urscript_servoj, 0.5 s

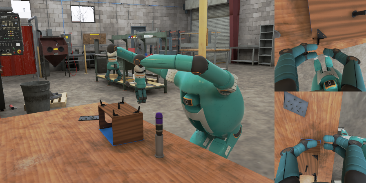R joints 131 96 -79 88 -72 108 24, 491 -420 1033, 0 2 -100, -100 0 0, 14, tips 0 -16 129, 12 15 130, -12 15 131. L joints 140 46 -91 76 -58 86 -46, 549 15 983, -6 -16 -98, -23 -96 17, 14, tips 0 16 129, 12 -15 130, -12 -15 130. Torso joints 356. Base. Camera 1261 1161 1319, -51 -84 -20, -85 52 -3
servoj([2.2944, 1.6793, -1.3875, 1.5399, -1.2509, 1.8816, 0.4232]) # right
rq_move(227) # right
set_thumb([0.000, -0.016, 0.129]) # right
set_index([0.012, 0.015, 0.130]) # right
set_middle([-0.012, 0.015, 0.131]) # right
servoj([2.4371, 0.8065, -1.5813, 1.3196, -1.0036, 1.4924, -0.8027]) # left
rq_move(227) # left
set_thumb([0.000, 0.016, 0.129]) # left
set_index([0.012, -0.015, 0.130]) # left
set_middle([-0.012, -0.015, 0.130]) # left
set_torso([0.356])
set_base([0.000, 0.000, 0.0000])

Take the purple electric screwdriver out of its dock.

servoj([2.2267, 1.6701, -1.3379, 1.5354, -1.2574, 1.8808, 0.4227]) # right
servoj([2.3810, 0.7973, -1.5211, 1.3071, -1.0419, 1.5222, -0.7939]) # left
rq_move(228) # left
set_torso([0.370])
set_base([0.000, 0.000, -0.0001])
